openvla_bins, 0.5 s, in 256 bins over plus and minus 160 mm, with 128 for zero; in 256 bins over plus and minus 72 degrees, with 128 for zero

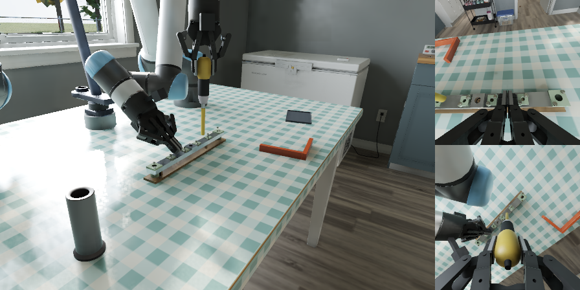R -34 -203 743, -2 93 37, 98 -6 20, 36. L -112 -2 732, 68 73 -5, -52 42 -74, 2. Camera 342, 3 -92 -39

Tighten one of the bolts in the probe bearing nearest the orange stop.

137 128 138 128 128 128 73 128 128 128 128 128 128 18
